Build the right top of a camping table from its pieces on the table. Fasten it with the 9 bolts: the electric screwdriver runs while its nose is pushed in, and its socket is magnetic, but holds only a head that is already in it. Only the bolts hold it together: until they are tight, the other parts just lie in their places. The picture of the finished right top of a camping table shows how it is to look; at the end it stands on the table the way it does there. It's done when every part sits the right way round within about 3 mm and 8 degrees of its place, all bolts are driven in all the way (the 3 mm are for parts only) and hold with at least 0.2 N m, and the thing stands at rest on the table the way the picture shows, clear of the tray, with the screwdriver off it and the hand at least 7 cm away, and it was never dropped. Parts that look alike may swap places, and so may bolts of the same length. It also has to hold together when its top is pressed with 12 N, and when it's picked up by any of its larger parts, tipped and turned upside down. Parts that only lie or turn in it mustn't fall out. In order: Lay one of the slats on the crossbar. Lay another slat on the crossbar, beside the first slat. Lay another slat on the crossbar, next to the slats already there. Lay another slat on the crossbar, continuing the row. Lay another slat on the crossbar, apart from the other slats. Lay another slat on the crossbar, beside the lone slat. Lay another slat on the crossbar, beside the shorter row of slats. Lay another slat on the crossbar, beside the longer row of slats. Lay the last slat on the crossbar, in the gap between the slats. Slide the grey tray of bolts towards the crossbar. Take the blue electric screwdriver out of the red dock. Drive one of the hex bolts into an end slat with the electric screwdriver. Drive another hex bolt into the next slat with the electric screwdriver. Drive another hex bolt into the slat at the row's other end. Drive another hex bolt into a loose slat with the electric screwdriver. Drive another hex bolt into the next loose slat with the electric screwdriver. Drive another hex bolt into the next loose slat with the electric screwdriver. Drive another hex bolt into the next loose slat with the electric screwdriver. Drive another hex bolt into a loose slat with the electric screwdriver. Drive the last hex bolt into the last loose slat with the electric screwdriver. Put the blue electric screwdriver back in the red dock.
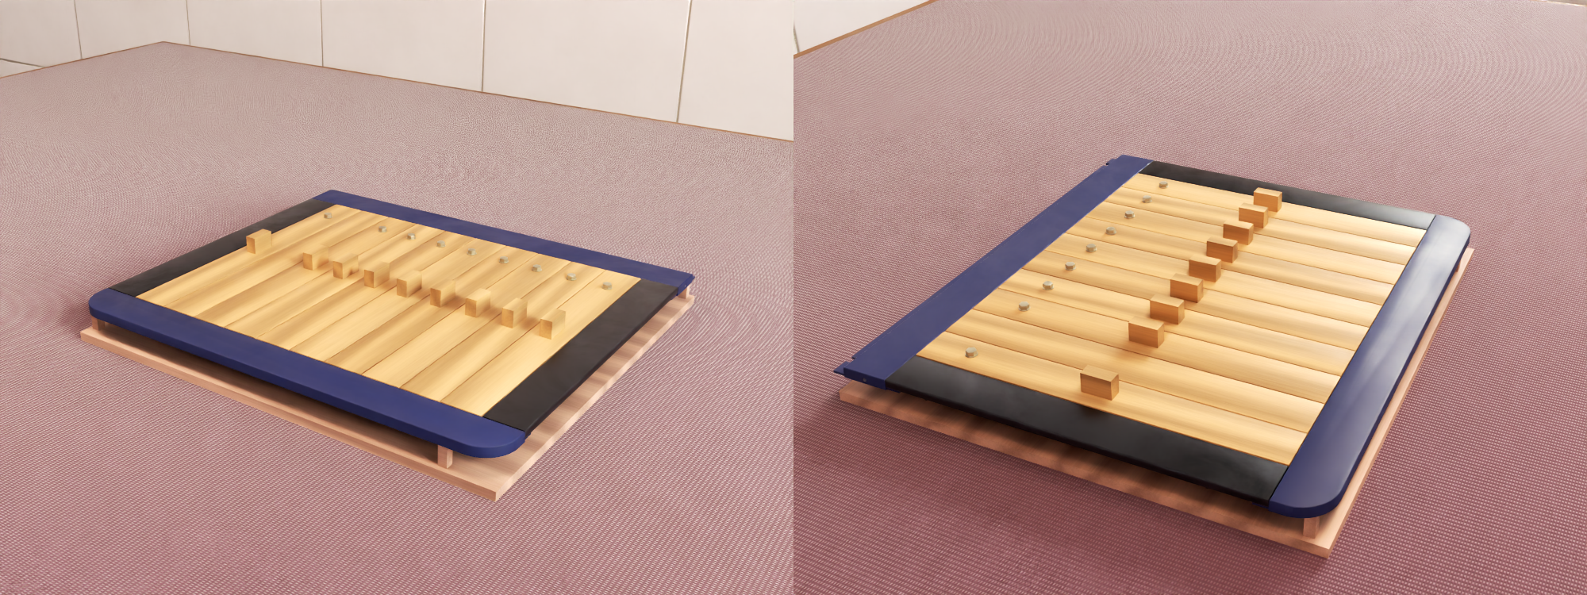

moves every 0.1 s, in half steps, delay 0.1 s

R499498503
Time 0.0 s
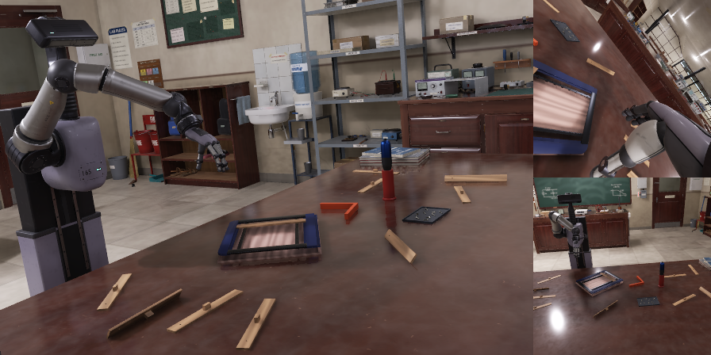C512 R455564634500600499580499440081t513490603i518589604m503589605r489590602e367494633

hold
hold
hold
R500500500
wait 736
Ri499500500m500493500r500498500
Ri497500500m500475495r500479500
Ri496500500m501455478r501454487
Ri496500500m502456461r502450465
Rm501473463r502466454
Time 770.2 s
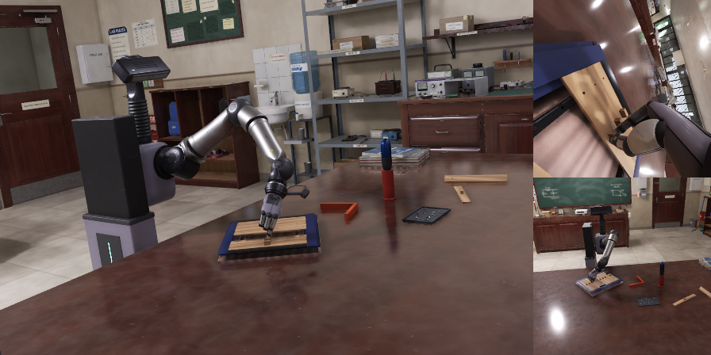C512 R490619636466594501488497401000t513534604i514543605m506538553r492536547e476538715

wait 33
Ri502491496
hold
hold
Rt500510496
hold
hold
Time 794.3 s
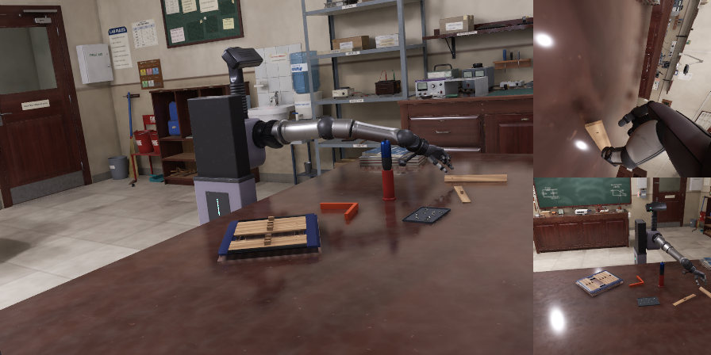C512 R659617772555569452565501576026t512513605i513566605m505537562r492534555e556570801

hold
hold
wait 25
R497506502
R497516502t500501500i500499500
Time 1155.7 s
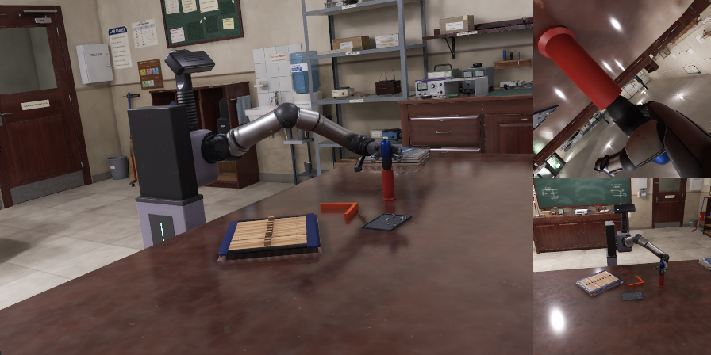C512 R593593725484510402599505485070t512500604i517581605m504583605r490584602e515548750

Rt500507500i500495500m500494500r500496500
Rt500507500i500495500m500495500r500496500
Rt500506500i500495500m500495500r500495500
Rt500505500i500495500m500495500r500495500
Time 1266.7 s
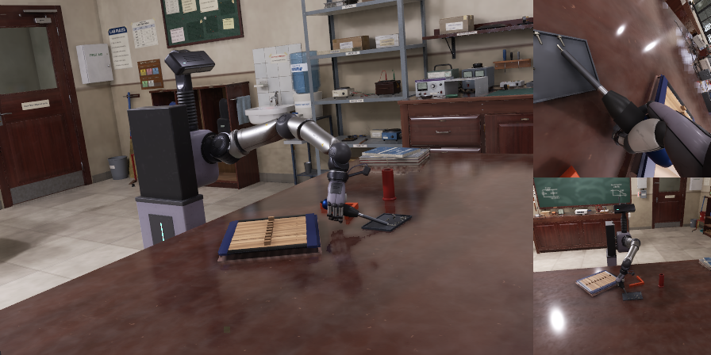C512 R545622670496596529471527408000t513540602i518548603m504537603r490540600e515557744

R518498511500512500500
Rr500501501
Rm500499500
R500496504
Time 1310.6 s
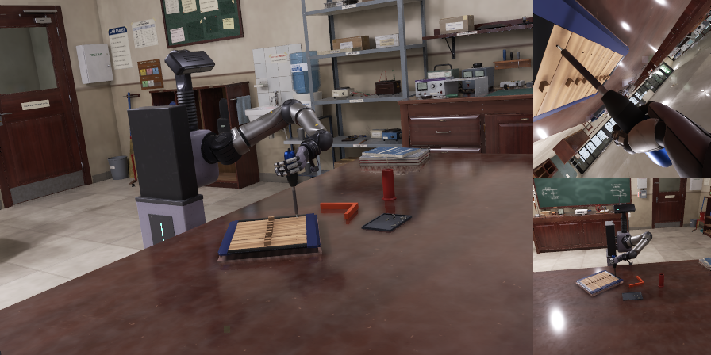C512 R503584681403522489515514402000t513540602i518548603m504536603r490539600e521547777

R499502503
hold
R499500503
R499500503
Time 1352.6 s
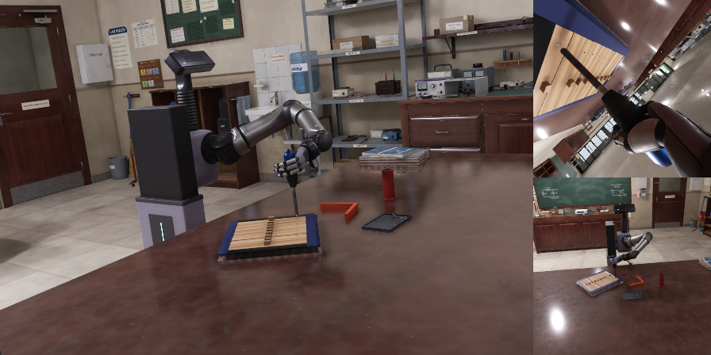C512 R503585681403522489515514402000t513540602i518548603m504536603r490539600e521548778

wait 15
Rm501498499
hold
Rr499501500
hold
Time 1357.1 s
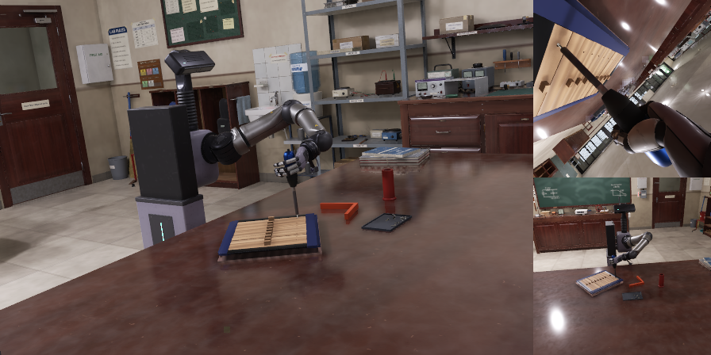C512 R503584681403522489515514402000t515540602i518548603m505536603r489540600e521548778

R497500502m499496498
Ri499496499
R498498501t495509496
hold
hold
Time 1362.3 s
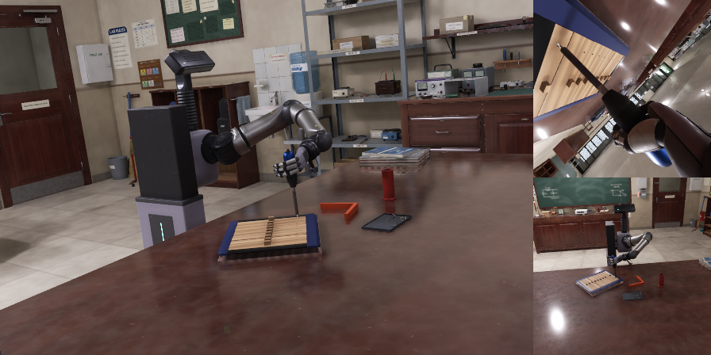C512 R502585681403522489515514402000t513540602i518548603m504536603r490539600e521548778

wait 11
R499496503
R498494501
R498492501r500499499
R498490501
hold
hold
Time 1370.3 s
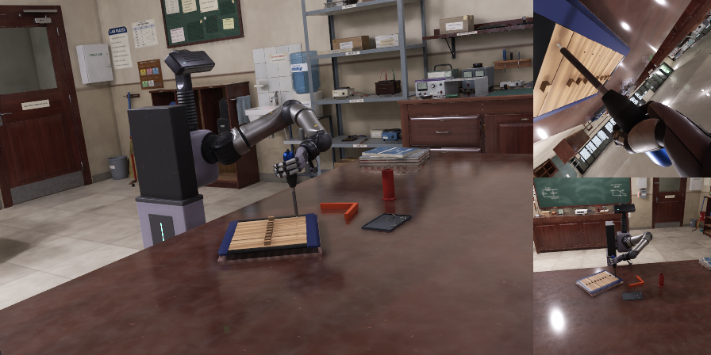C512 R502585681403522489515514402000t513540602i519548603m504536603r491540600e521548778

Rr499500500
hold
hold
hold
Rr500499500
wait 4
R500494500
R500492500
hold
R499492503
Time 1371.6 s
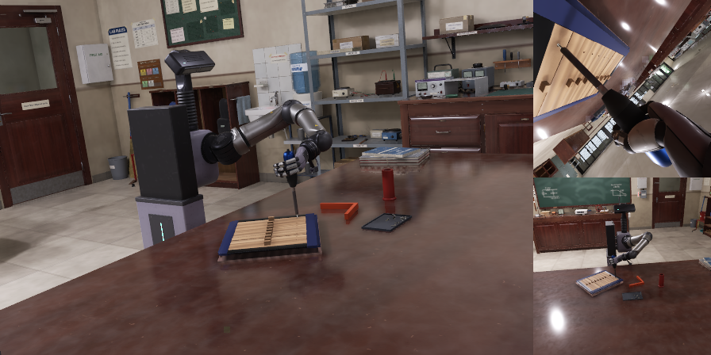C512 R502584681403522489515514402000t514540602i519548603m504536603r490540601e521548778

hold
R497496502
R497498502
R497500502
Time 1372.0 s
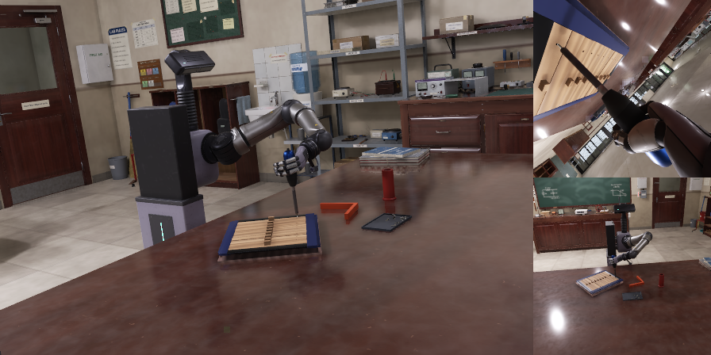C512 R502584681403522489515514402000t514540602i519548603m504536603r490540601e521548778

R498500501
R498500501
R498500501
R499502503t498508497
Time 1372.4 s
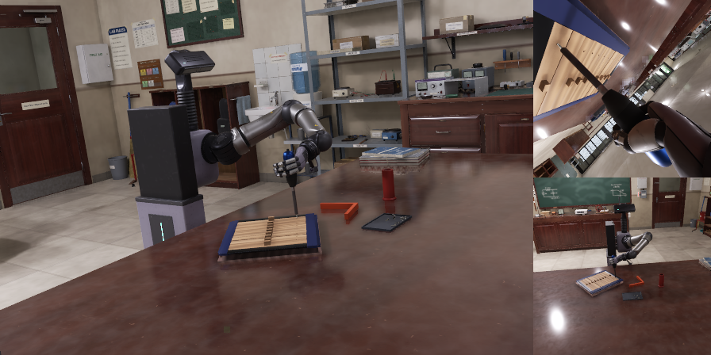C512 R502584681403522489514514402000t514540602i519548603m504536603r490540601e521548778

hold
Ri499495498
R501500502
R501500502t498509496
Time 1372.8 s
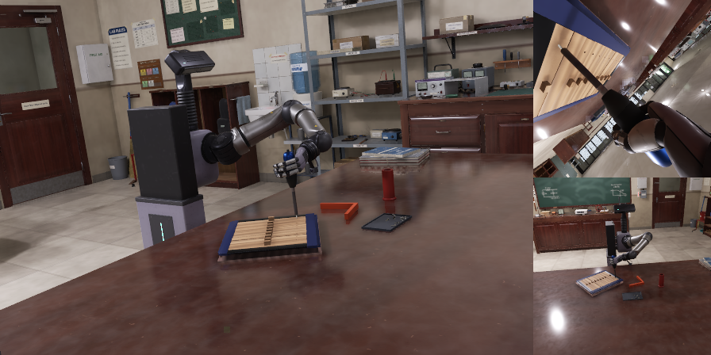C512 R502585681403522489515514402000t513540602i518548603m504536603r490540601e521548778

R499500503
R499500503r501499500
R497502502
Rr500499499
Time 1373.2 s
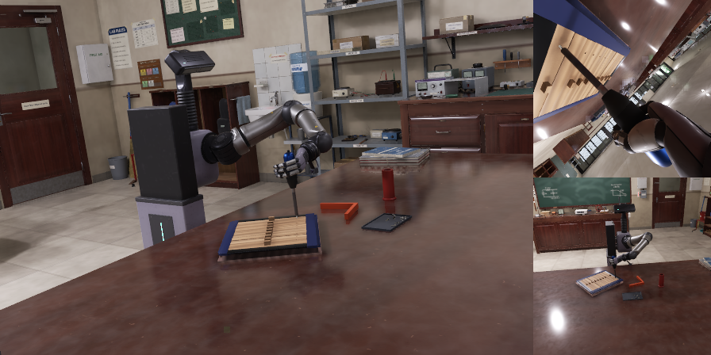C512 R502585681403522489515514402000t513540602i518548603m504536603r490540601e521548778

hold
R499500503r500499499
hold
R498500504
Rr500500501
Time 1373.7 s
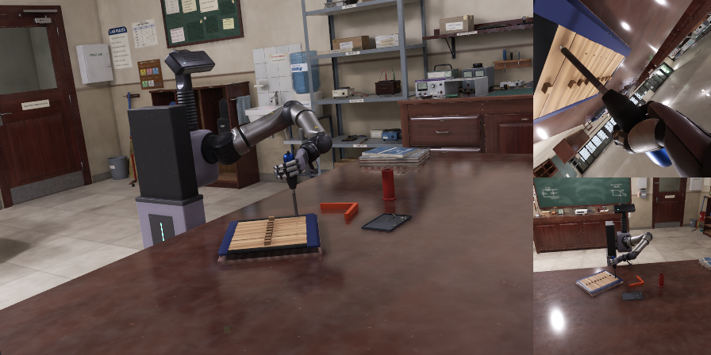C512 R502586681403522489515514402000t513540602i518548603m504536603r490539600e521549777

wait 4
Rr500499499
hold
hold
hold
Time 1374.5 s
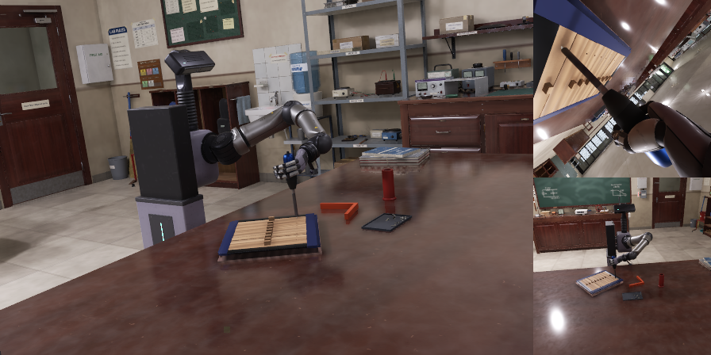C512 R502586681403522489515513402000t513540602i518548603m504536603r490539600e521549778

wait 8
R498498501t499515493i499492497m500498498r500499499
R498502501t501525485i499485493m501494496r501497499
R498504501t502525484
R499506503m501496498
R501506502500500500500t502523487i497488495r500498499
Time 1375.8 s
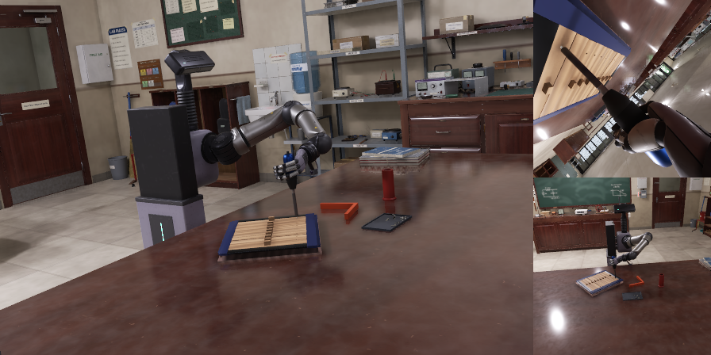C512 R502586681403522489515513402000t513543600i521546602m504534601r491537600e521549778

R501506502t502521488
Rt502520488
Ri496487494r500499500
hold
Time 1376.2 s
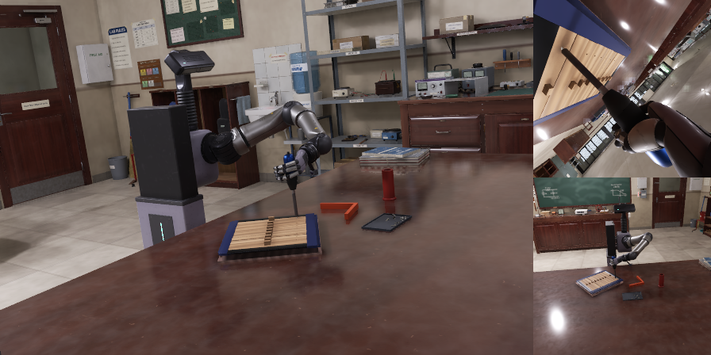C512 R502587681403522489514513402000t513544600i520547602m504533601r490537599e521549777

Ri498485493r500501500
R498504501i501481490m500499500r500501500
Ri503480489
Ri502480490m500500501r501497499
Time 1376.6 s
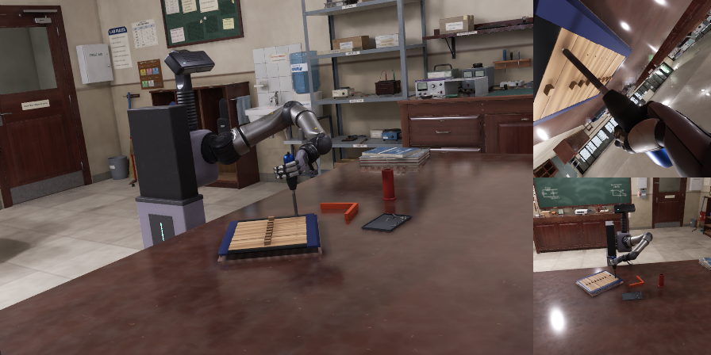C512 R502587681403523489515513402000t512544600i517548603m504533601r490538600e521549777

Rt503520488i499484492r501497498
R499504503
Rm500499500
Ri498485493r499500500
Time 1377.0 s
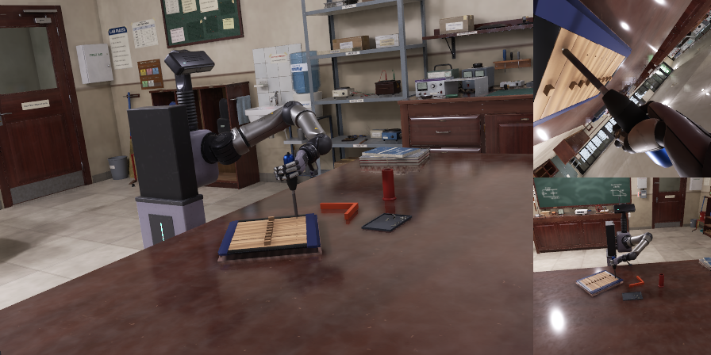C512 R502587681403523489515513402000t513544600i519547602m504533601r491536598e521549777

R501504502i497486493r500501500
Ri498485492
R500504500i501481490m500501501r500500501
Ri498484492
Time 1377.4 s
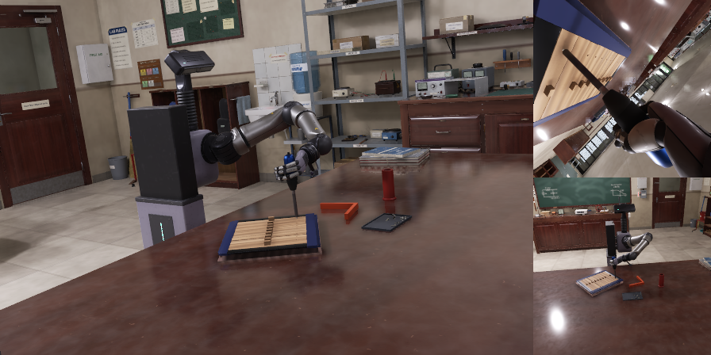C512 R502587681403523489515513402000t513544600i520546602m504533601r491537598e522549777

Rt503519489i496489495m500499500r500499500
R499504503i497488494m500498499r500498499
Ri498486492
R498506501i500482490m500499500
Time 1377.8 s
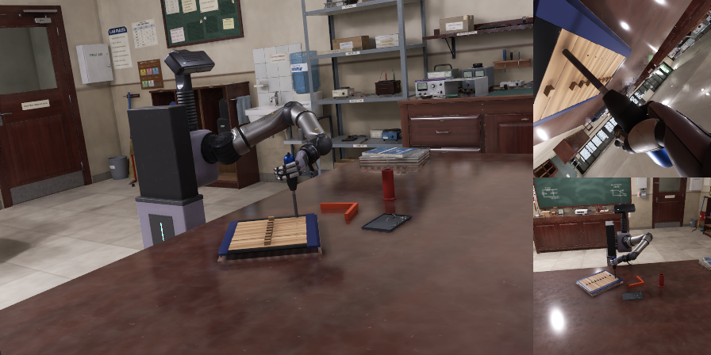C512 R502587681403522489515513402000t513544600i516549603m504533601r490537599e522550777

Ri501480490m500498500r501500500
R498504501i499483491m500498499r500501501
Ri499485492m500500501r500499500
Rt505520488r500498499
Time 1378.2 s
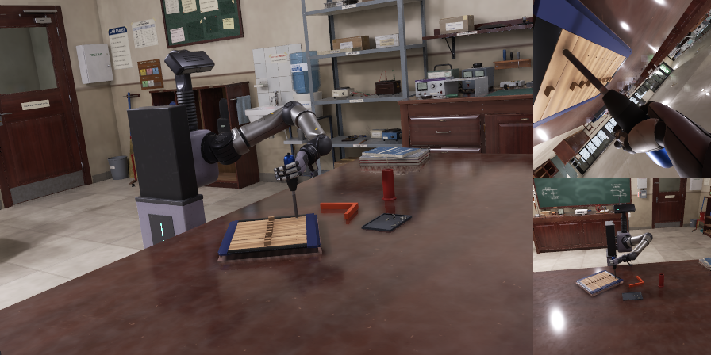C512 R502588681403523489515513402000t512543600i518546602m504531600r491537599e522550777

R499504503i499485492r500498499
Ri500483491r500501500
Rm500501501
R498504501
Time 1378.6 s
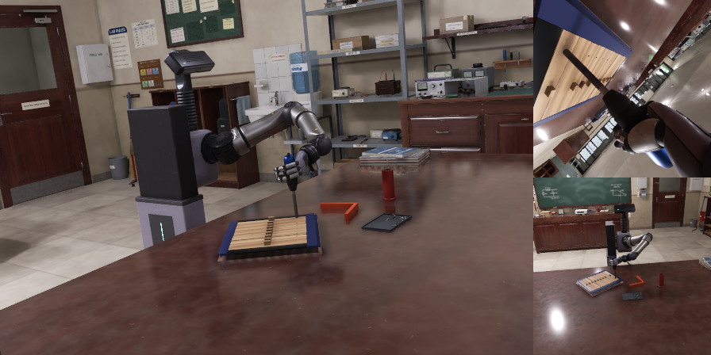C512 R502588681403523489515513402000t512543600i518546602m504531600r490537599e522550777

Rt505520489i498485492r501498499
R498506501m500501502
hold
Ri497487493m500500501
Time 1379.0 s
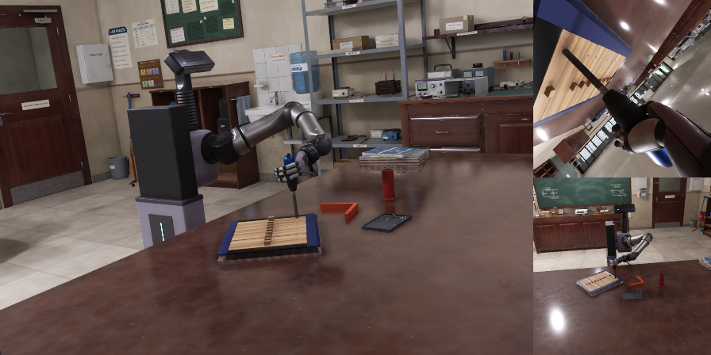C512 R502588681403523489515513402000t513544600i520545601m504532601r491536599e522550777

Rr500499499
hold
Ri500482490m500502502
Rt506521488i501480489m500503502r500501500
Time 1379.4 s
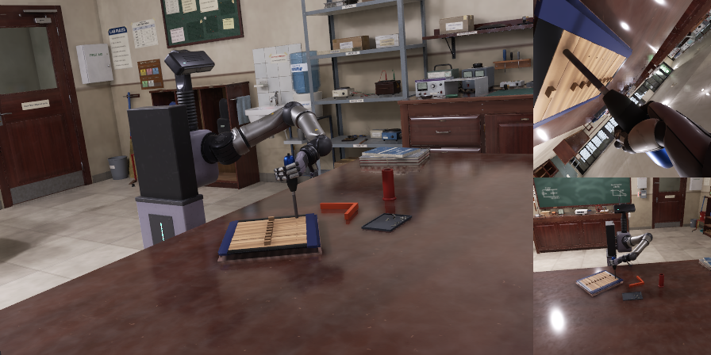C512 R502588681403523488515513402000t512543600i515548602m504531600r491536598e522550777

Ri501481489
R500504500i499484491m500502502
Ri499485492
Rt507521488
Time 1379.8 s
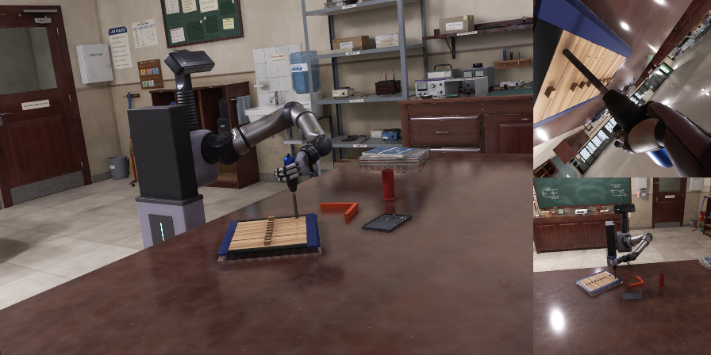C512 R502588681403523488515513402000t512544600i518545601m504532600r491537598e522550777

hold
R498504504i499484491
Rm500503503
hold
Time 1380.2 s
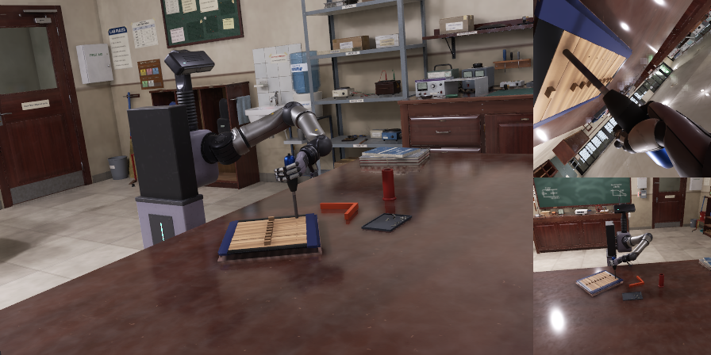C512 R502588681403522488515513402000t512544600i518546602m504532600r491537598e522550777

R498504501i498485492m500502502e522568517
Ri498486493
hold
Rt507520488i498485492
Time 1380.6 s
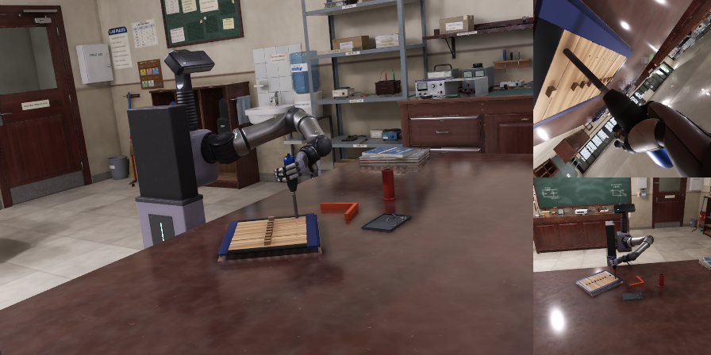C512 R502588681403522489514513402000t512544600i518546602m504532600r491537598e524556779

Ri499483491
Rm500503502
Ri498484491
Rt508520488
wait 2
Rt508518490i498486493m500503503
R499498503t507513494i498489495m500504504r499501501
R499492503t507510495i498491495m499505504
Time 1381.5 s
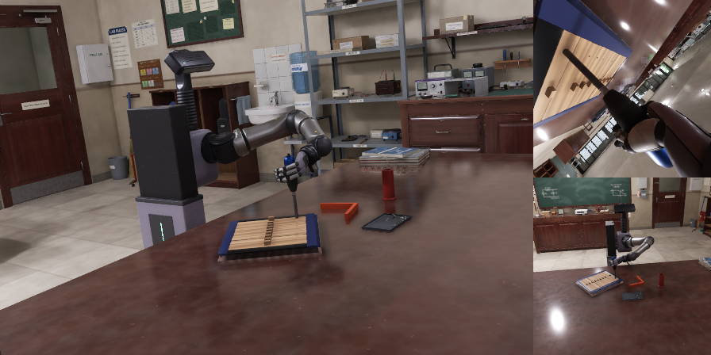C512 R502588681403522489515513402000t513544600i519546602m504532600r491537598e524558780

R498488501t507509496i499491496m499506504
R498484501t507509497i500491496m499508505
R497474502t506508497m499508505
R497466502t505507497i498493497m500505503r500501501
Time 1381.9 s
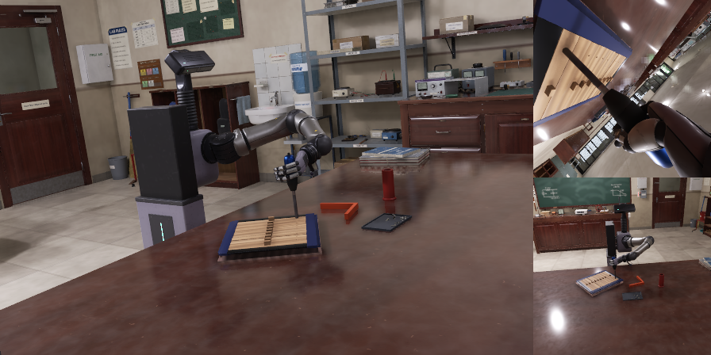C512 R502587681403522489514514402000t514543601i519548602m504536603r490538599e524557780

R497472502m500501500
Ri498493498m500499499r500501501
Rt504506497m500499499
Rt504506498
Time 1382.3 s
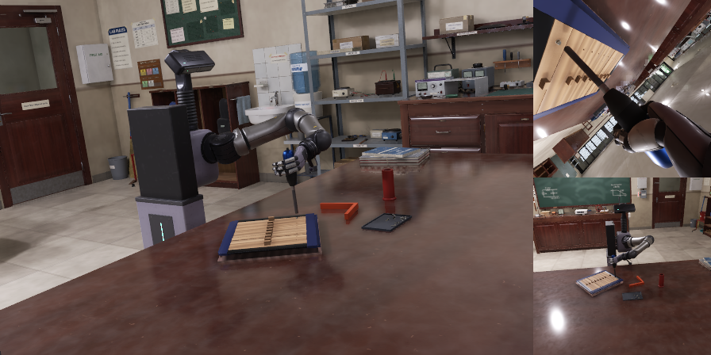C512 R502583681403522489514513402000t514543601i518549603m504537604r490539600e524556780

Rm500500501
Rr500499500
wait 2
Rm500500499r500501500
hold
Ri500493497
Rm500501500r500499500
Rt502506498i499492497r500500501
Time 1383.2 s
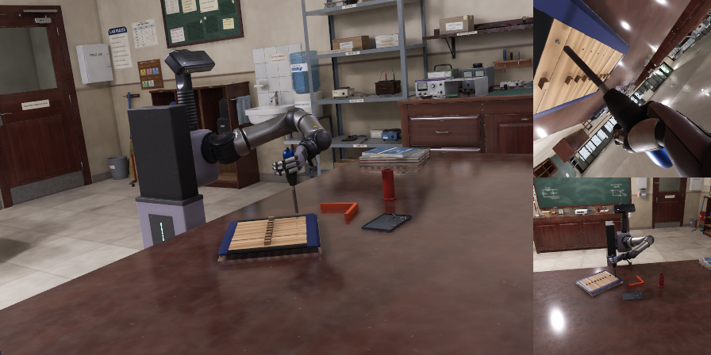C512 R502583681403522489514513402000t514542601i518548603m504537603r490540601e524556780

Ri499493497
hold
hold
Rr500499499
hold
hold
hold
Rt502506498r500499499
hold
hold
Rr501499500
hold
hold
Rr500499499
hold
hold
Rm500500501
hold
Rm500499500
Ri499494498
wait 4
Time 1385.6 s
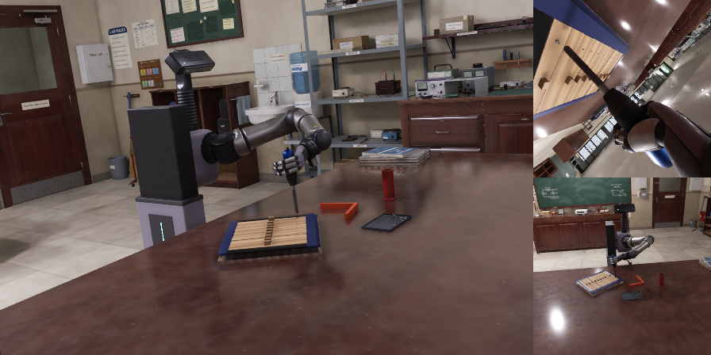C512 R502583681403522489514513402000t513542602i518549603m504536604r490538599e524556780

hold
Rt501507498
hold
hold
Rt501507497
Rr500499499
hold
hold
hold
Rm500499499
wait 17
Ri499493497
hold
hold
hold
hold
hold
hold
hold
Rm501498499
hold
hold
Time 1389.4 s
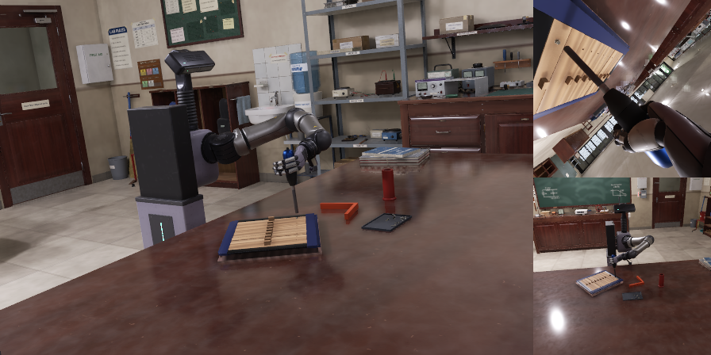C512 R502583681403522489514513402000t513542601i518549603m504536603r490537598e524556780

Rm500496498
Rm500496497
hold
Rm500498499
hold
hold
Rm500500499
hold
hold
Rm500500501
hold
Rm500499500
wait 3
Rm501500500
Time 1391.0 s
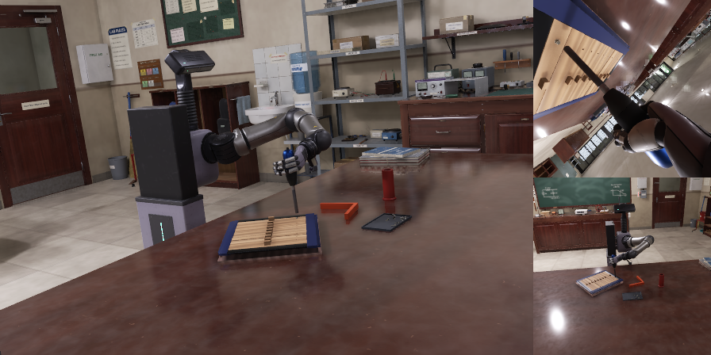C512 R502583681403522489514513402000t513542601i518549603m503535603r490537598e524556780

hold
Rm500499500
Rm500497498
Ri500493498
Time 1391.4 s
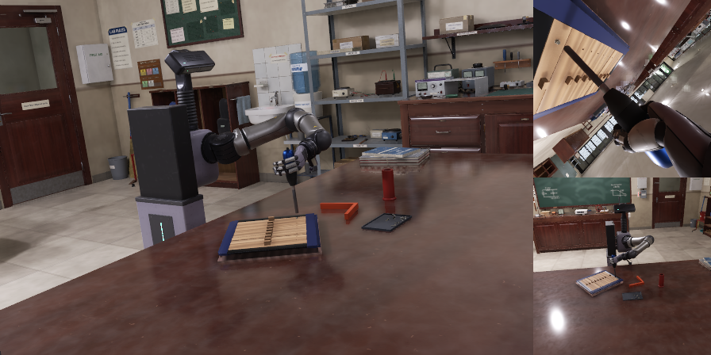C512 R502583681403522489514513402000t513542602i518549603m504536603r490537598e524556780

Rm500499499r500499499
hold
hold
hold
hold
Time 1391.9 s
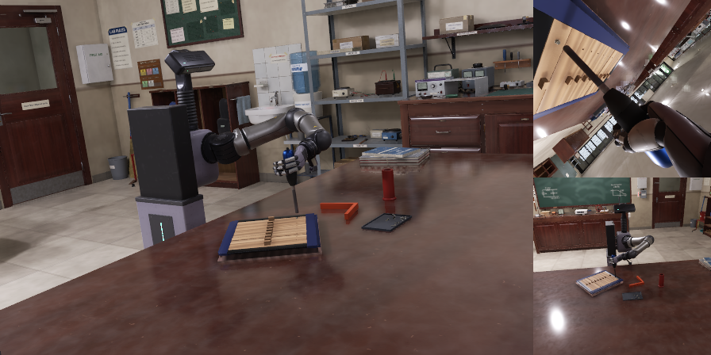C512 R502583681403522489514513402000t513542601i518548603m504535603r490536598e524556780

Rm500500501
hold
hold
Rm500499499
hold
Rr500500501
Rm500501500
hold
Rr501499499
hold
Rm500499500
Rr500501500
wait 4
Rm500501500
hold
hold
Rm500499500
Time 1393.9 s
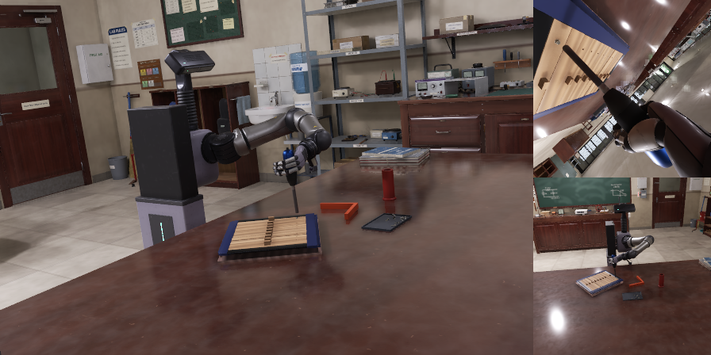C512 R502583681403522489514513402000t513542601i518549603m503536603r491537598e524556780

hold
hold
Rm500500501
hold
hold
Rm500500499
hold
Rr500501500
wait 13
Rt501506498r499505503
Ri499493497
hold
hold
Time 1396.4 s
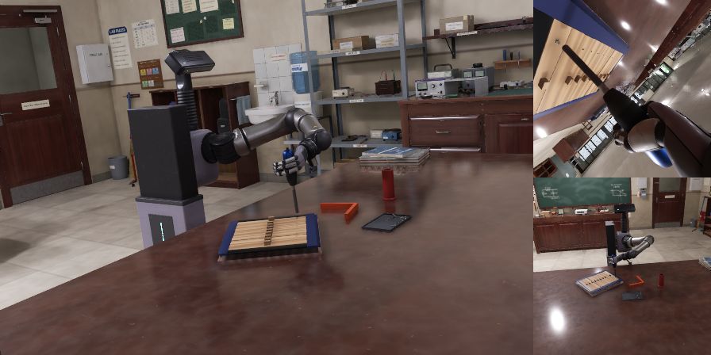C512 R502583681403522489514513402000t513542602i518548603m503536602r490542600e524556780

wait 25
Rm500500501
hold
hold
hold
Rt501507497
hold
hold
Rm500499499
Ri499493497
hold
Rm500501501
hold
hold
Rm501499500
Rm501499499
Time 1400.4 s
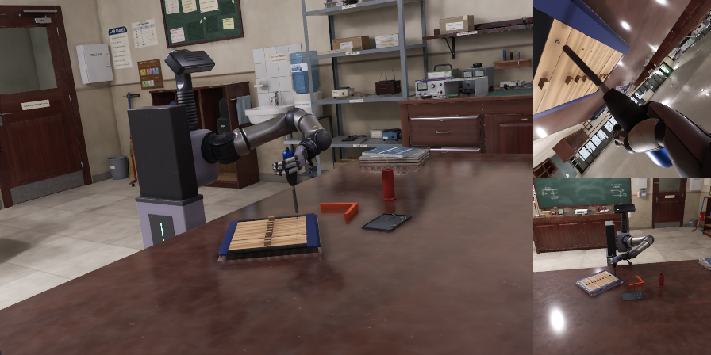C512 R502583681403522489514513402000t513542601i518548603m503536603r490543601e524556780

Rm500498499
Rm500497498
hold
Rm501500500
